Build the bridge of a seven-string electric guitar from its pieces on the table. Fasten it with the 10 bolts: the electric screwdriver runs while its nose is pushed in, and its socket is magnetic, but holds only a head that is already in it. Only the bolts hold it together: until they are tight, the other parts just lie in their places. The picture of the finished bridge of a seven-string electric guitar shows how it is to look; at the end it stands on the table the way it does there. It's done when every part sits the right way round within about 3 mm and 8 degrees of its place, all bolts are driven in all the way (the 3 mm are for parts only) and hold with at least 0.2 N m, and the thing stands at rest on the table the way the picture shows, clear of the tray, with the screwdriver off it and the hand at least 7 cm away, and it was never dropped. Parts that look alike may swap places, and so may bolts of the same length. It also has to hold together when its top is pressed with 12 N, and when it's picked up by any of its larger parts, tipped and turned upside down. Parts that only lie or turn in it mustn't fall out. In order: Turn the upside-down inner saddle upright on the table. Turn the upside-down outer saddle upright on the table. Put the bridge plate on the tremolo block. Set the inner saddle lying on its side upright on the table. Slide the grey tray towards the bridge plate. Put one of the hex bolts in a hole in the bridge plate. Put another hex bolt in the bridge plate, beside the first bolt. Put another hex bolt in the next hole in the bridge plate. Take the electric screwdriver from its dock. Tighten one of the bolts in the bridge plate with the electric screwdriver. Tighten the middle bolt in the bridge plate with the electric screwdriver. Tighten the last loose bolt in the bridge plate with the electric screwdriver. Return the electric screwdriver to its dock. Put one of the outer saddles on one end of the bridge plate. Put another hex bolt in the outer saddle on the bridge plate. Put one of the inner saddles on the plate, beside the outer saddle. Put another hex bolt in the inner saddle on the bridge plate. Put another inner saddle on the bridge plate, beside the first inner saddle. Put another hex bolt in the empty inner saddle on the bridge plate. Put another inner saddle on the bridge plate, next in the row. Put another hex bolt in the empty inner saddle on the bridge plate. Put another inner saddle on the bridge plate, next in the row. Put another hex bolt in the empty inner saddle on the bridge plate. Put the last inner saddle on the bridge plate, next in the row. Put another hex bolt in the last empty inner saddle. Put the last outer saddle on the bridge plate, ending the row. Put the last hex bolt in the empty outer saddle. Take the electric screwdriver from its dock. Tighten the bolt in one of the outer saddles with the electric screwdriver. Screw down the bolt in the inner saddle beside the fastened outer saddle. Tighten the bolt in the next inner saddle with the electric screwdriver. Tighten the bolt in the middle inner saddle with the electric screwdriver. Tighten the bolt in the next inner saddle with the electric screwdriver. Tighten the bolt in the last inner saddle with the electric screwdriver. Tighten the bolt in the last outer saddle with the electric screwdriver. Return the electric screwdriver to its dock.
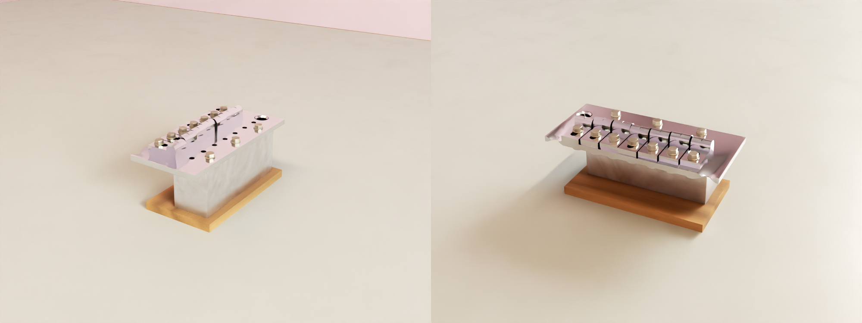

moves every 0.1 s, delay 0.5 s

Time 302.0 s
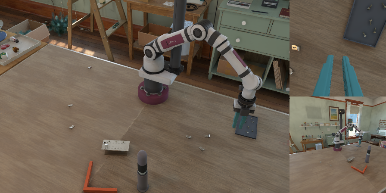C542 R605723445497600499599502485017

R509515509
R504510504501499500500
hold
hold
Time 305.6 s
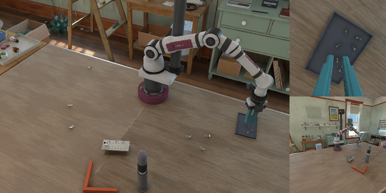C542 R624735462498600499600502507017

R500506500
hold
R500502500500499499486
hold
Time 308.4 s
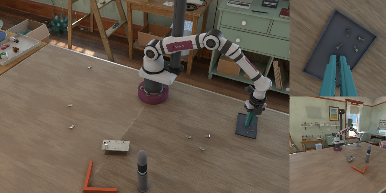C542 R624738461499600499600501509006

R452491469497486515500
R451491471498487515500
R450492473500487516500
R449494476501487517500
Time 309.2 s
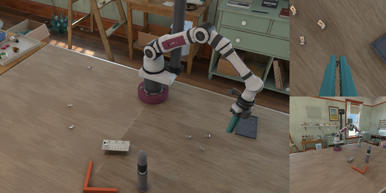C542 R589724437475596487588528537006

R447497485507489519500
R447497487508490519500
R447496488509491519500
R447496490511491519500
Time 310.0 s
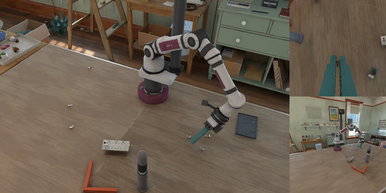C542 R544719420437576484548554569006

R446497497516495517500
R446498499517496517500
R445500500518497516500
R446503501518498514500
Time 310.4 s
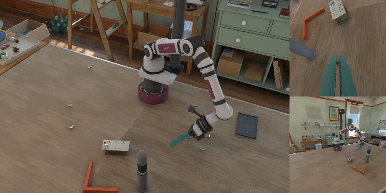C542 R524718416422562488528551581006

R450505502518499513500
R458507503515500511500
R465509504512501508500
R475510504508501505500
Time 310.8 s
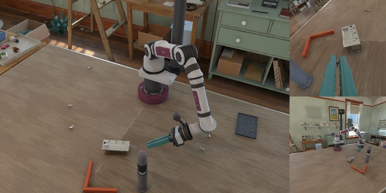C542 R498716414409541495509532594006

R485510503504501502500
R493508501
hold
hold
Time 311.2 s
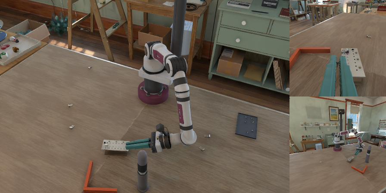C542 R478718414403524503505508600006

hold
hold
hold
hold
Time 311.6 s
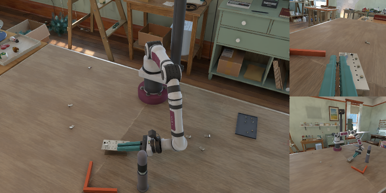C542 R470721415402520506507500600006

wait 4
R499500500
R495500502
R489500504
R482500506
R477500508
R477500507
R480501506
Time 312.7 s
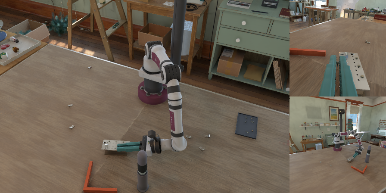C542 R470722415402520506506500600006

R486502505
R491502503
hold
R499501501
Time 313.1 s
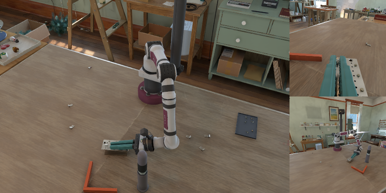C542 R461722418402520506506500600006

hold
R500500500
hold
hold
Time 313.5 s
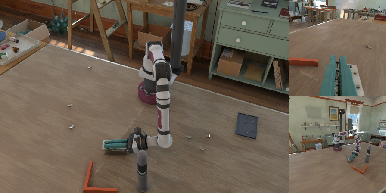C542 R456722420402520506506500600006

R500500499
R499502499
R499504500
R500504500
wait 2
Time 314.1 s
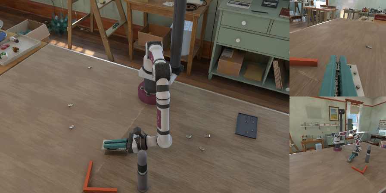C542 R456723420402520506506500600006

hold
hold
hold
R501501500
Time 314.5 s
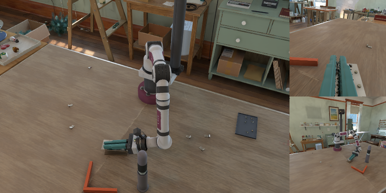C542 R455723420402519506507501600006

R501500500
R501499500
R501499500
R501501500
R500503500
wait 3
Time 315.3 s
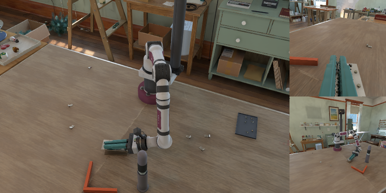C542 R456723420402520506506500600006

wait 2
R500501500
R499499500
R499498501
hold
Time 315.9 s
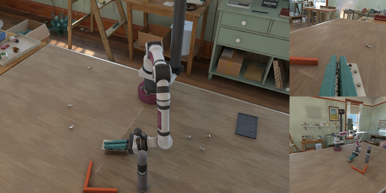C542 R456723420402519506506501600006

R500502500
R500504500
hold
hold
hold
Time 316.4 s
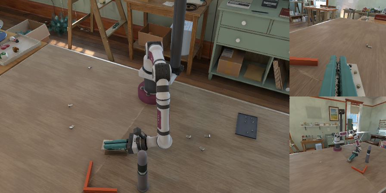C542 R456723420402520506506500600006

hold
hold
hold
hold
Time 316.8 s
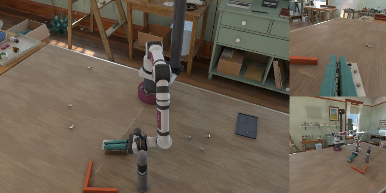C542 R456724420402520506506500600006

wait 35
R500500500500500500515
R500500500500500500505
hold
R500496500
R501489499
R499481502497503499500
R494476507492508497530
R487479511484514495500
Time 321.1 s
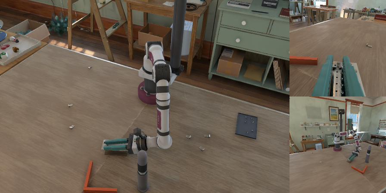C542 R456724420402520506506500600019

R482488513478519493500
R480494514475522492500
R480497515474524492500
R481499516474525493500
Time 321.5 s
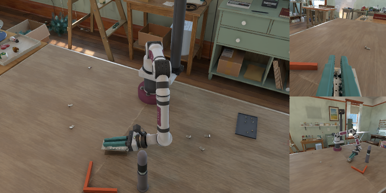C542 R455718421403521508510504599011

R483500516474525494500
R484502515475526494500
R485503514476526495500
R485503513477527496500
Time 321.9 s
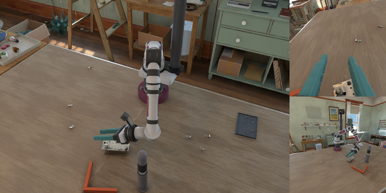C542 R447713428411537526539533586041

R485503512477528496500
R485503512478528497500
R485503512478528498500
R484504513479529498500
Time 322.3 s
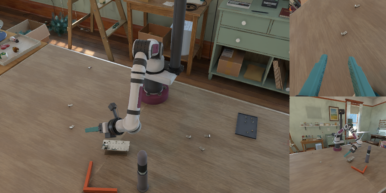C542 R440714435428558539569554548041

R484505513480530498500
R484505512481530499500
R485505511482530499500
R485505512482531499500
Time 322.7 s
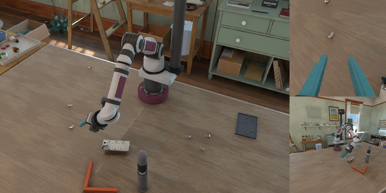C542 R435716440446573542581559502041

R485506513483532499500
R485507513484532499500
R484507513485533499500
R485508514485533499500
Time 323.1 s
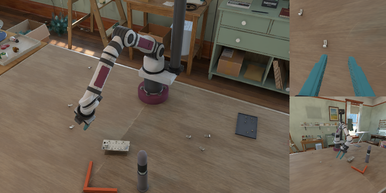C542 R429719446466586537571550450041

R486508513486533499500
R485509512487532498500
R484511512489531498500
R485514512491528498500
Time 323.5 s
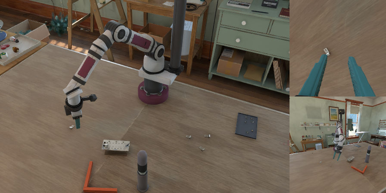C542 R423722450482595526537530412041

R488517511493523498500
R492517508496515498500
R496515505499507498500
R499510502
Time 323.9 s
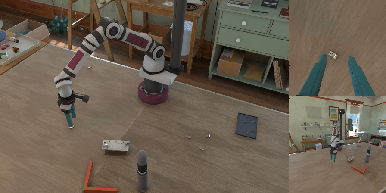C542 R417725455494599511490510401041

hold
R500501500
hold
hold
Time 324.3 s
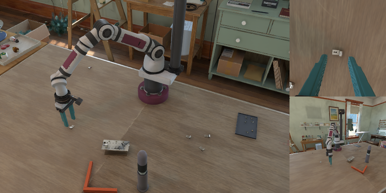C542 R411732458500600501457501410041

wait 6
R500502500
R500504500
R500507500
R499511500
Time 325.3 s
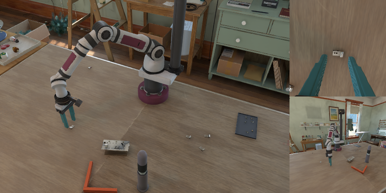C542 R411735459501600501455501411041

R499512500
R500511500
R500508500
R500505500
hold
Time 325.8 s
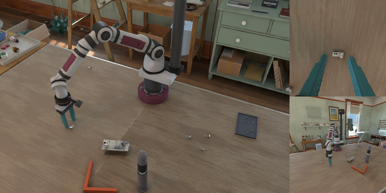C542 R411737459501600501455501411041

R500502500500500500475
hold
hold
hold
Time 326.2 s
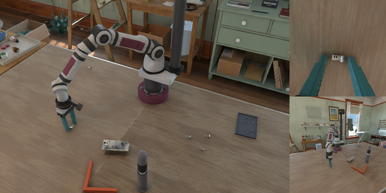C542 R411741459501600501455502411041

hold
R500502499500500501492
hold
hold
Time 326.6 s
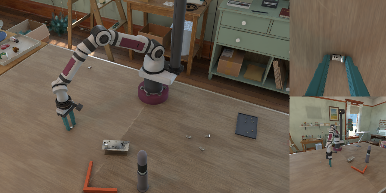C542 R410741459501600502455502411030

hold
hold
hold
hold
